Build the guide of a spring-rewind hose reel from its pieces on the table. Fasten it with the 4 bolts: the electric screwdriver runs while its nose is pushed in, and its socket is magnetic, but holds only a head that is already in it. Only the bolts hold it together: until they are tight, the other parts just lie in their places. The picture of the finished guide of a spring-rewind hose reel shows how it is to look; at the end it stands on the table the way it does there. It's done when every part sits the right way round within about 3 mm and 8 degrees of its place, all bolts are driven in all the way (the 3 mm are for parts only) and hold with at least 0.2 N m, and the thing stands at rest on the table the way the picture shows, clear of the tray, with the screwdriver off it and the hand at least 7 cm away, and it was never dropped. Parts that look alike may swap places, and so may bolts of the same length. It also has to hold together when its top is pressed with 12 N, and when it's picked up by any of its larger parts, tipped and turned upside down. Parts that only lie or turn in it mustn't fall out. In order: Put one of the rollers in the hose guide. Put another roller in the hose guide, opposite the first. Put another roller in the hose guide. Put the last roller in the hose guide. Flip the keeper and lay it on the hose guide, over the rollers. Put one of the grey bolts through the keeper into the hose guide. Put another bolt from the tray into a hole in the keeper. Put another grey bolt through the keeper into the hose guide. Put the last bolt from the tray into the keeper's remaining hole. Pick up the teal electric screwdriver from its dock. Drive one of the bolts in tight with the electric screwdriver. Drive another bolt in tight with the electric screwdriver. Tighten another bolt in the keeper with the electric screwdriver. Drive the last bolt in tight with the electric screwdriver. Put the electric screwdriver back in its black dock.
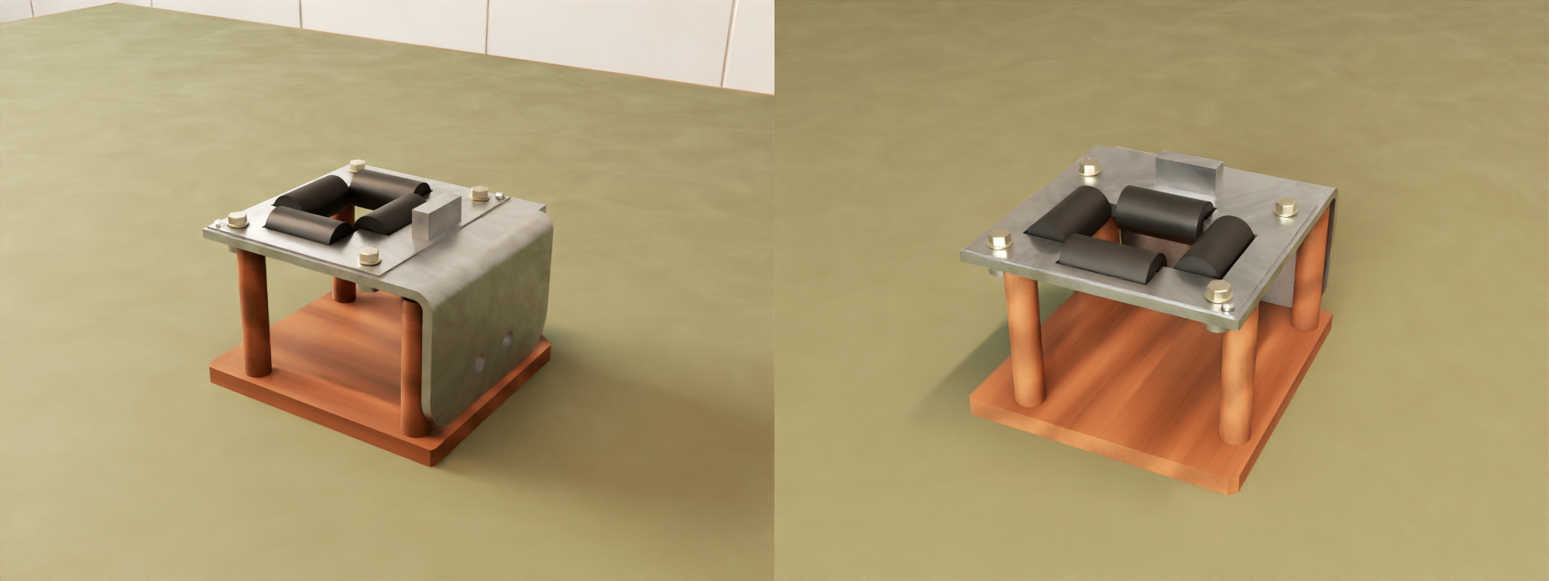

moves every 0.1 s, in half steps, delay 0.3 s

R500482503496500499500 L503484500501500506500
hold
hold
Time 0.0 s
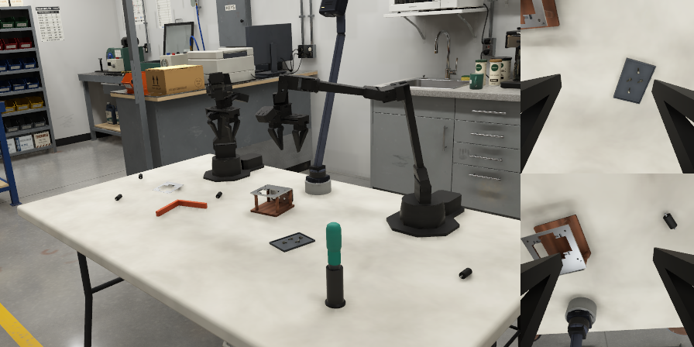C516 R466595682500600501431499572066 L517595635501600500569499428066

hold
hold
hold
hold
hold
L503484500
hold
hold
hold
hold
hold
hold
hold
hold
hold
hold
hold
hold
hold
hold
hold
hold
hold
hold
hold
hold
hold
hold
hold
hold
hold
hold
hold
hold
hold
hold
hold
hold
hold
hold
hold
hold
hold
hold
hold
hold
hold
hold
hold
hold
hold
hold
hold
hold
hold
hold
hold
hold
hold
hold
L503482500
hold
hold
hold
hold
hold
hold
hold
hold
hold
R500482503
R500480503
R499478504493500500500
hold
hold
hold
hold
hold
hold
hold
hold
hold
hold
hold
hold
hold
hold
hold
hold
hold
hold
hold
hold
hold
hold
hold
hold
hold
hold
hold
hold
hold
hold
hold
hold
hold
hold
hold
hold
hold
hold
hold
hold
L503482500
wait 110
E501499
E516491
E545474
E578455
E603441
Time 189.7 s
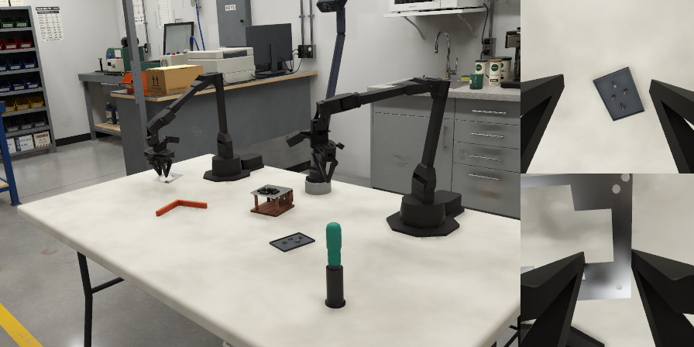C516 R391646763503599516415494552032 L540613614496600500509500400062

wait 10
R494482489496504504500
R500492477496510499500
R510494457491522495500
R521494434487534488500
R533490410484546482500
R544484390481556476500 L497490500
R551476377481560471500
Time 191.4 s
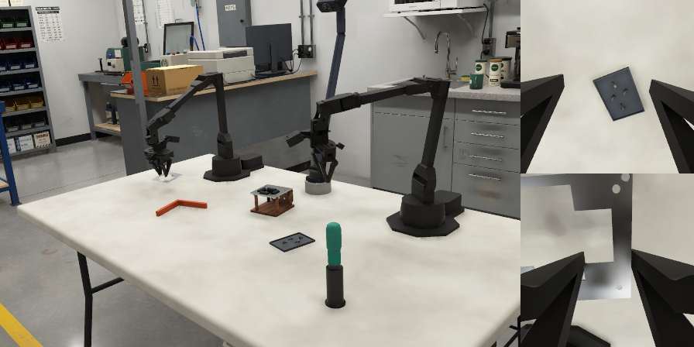C516 R391645761505599515418496556032 L540613614496600500509500400062

R555468373481560465500 L497490500499500504478
R558462373484558462500 L487492505502498507500
R561456376485556458500 L473496510504494507500
R562450377488554455500 L454494522510488513500
R565446377490550452500 L434490534517482517500
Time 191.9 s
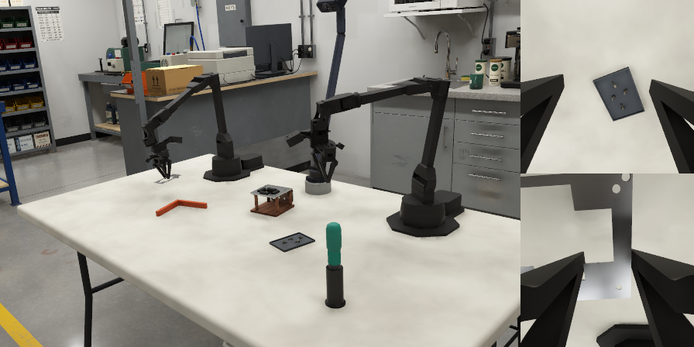C516 R400643742524597499445515582032 L540613614496600500509500400060

R568442377493546449500 L413482547526474525500
R575438378496544446500 L397474559533466529500
R578436381499540443500 L381470566539460532500
R579436382500538439500 L373466569545458532500
R581438384503536433500 L370462567547456529500
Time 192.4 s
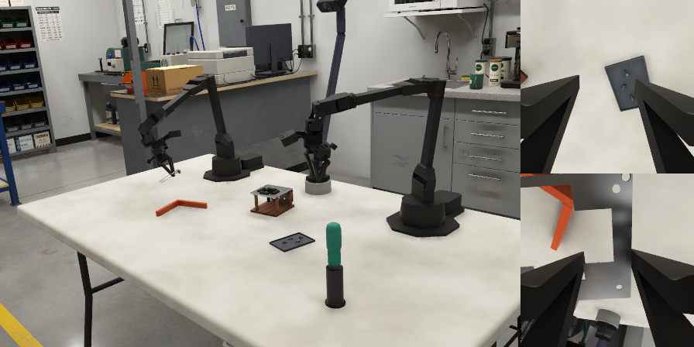C516 R412635719547586479486531594032 L533613618489599507517508402040

R585440385507534429500 L368454562550454529500
R585436385511532425500 L368448559553452526500
R582430385514530422500 L370440558556450526500
R581422386517526416500 L373436558558450523500
R580416391521522412500 L374434557563450521500
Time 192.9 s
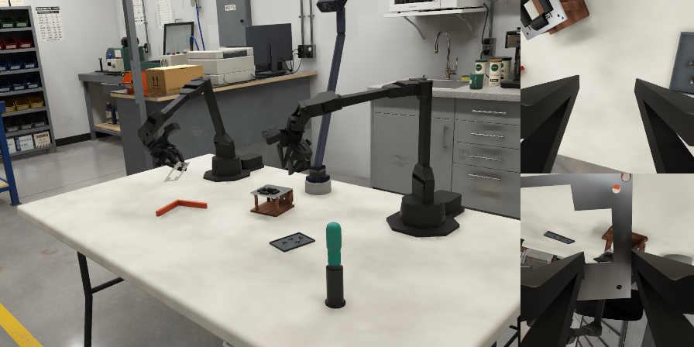C516 R427625698571561465526524594032 L511609630467590527540540418040

R580410394525516405500 L375430552567448520500
R577404394527510399500 L377426545571448515500
R567406401529504400500 L375424535575446514500
R558412414526500406500 L375426530579446512500
R542428433521496423500 L383432521577450510500
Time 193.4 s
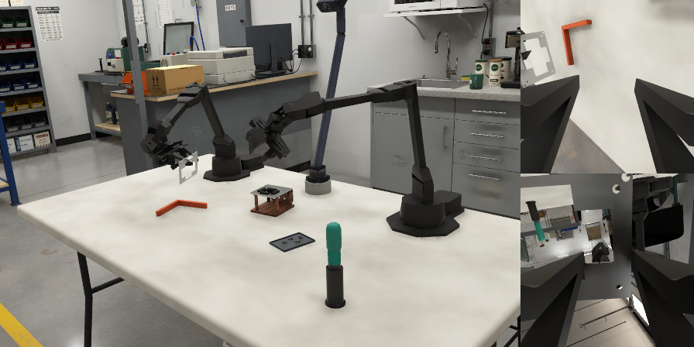C516 R443613677587522456547487587032 L487599641444570543556571458040

R529444453514496442500 L398438514572456508500
R515460470506496462500 L422446509558466506500
L444452504545474505500
R503478491 L463462504528484505500
hold
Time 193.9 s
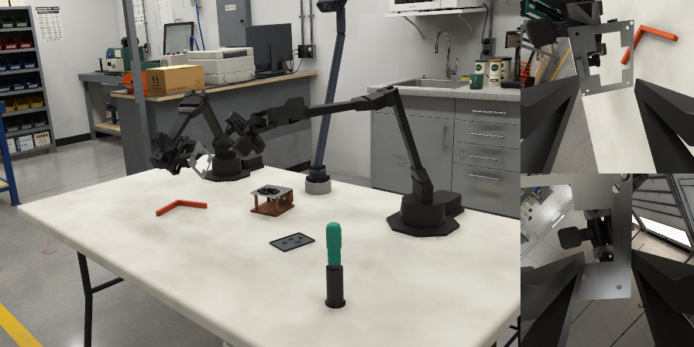C516 R454600661586479454529446579032 L464589646424543549557580518040

L490474502
hold
hold
hold
hold
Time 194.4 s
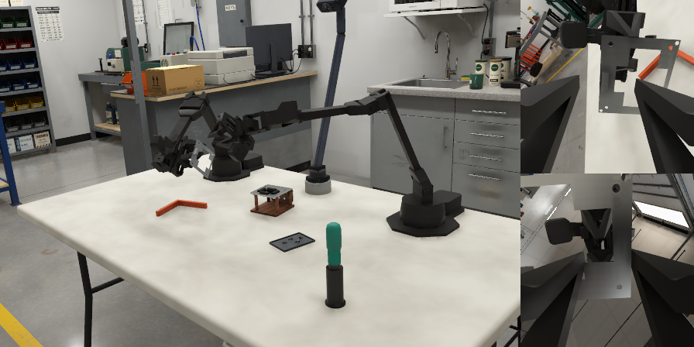C516 R454598659584472454523442578032 L457586646418534547554575540040

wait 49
L499480501502498504484
L494482503
L490484504500500506500
L479492505
L466502504500500506500
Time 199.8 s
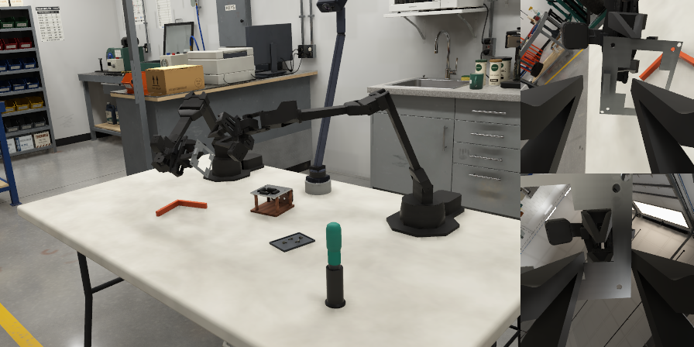C516 R454598659585472454523442578032 L457585646418533547553575540030

L456510505
L446516507
L448514508
L452508510
L463500512
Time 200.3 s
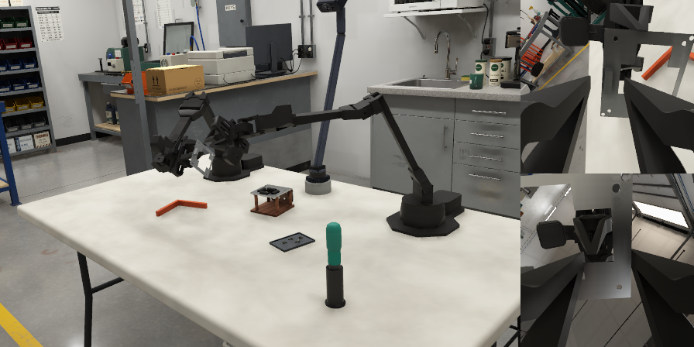C516 R454598659585472454523442578032 L452589647418533547553575540024

L472492512
L482486510
L489484506
hold
hold
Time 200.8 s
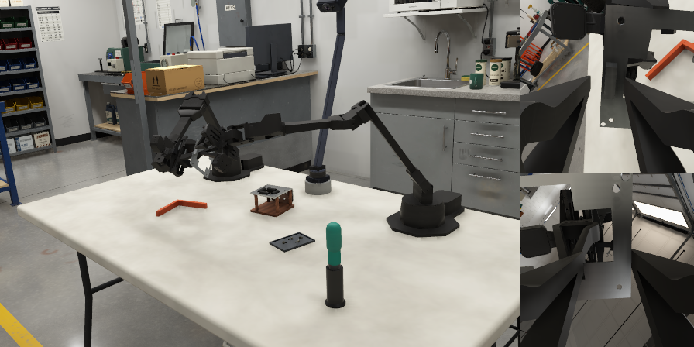C516 R454598659585472454523442578032 L444594648418533547553575540024

hold
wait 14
L501470501500500506476
L504458498500500508500
L507452498
hold
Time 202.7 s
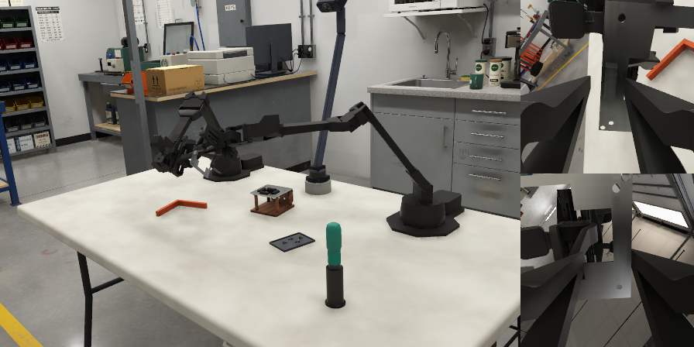C516 R454598659585472454523442578032 L443594648418533547553575540024

hold
hold
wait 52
R503482503497500500514
R503472503494500500509
R504468504493502502500
